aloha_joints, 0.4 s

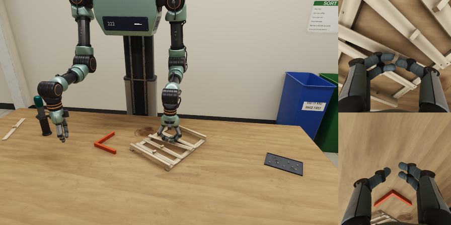R joints 9 -1 80 0 -90 155, 458 -228 69, -3 1 -100, -90 -43 2, 16, tips 0 -17 145, 12 16 147, -12 16 147. L joints -12 3 93 3 -81 93, 345 254 23, 1 0 -100, 5 -100 0, 0, tips 0 10 130, 12 -9 131, -12 -5 129. Torso joints 864. Base. Camera 1240 361 605, -90 -11 -43, -13 99 1
[-0.207, 0.050, 1.630, 0.051, -1.413, 1.626, 0.00, 0.000, 0.010, 0.130, 0.012, -0.009, 0.131, -0.012, -0.005, 0.129, 0.154, -0.017, 1.394, 0.002, -1.578, 2.700, 0.13, 0.000, -0.017, 0.145, 0.012, 0.016, 0.147, -0.012, 0.016, 0.147, 0.864, 0.000, 0.000, 0.000]

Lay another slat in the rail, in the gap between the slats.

[-0.212, 0.051, 1.690, 0.051, -1.477, 1.629, 0.00, 0.000, 0.007, 0.127, 0.012, -0.006, 0.130, -0.012, -0.005, 0.129, 0.154, -0.017, 1.394, 0.002, -1.578, 2.699, 0.13, 0.000, -0.018, 0.145, 0.012, 0.016, 0.147, -0.012, 0.016, 0.147, 0.864, 0.000, 0.000, 0.000]
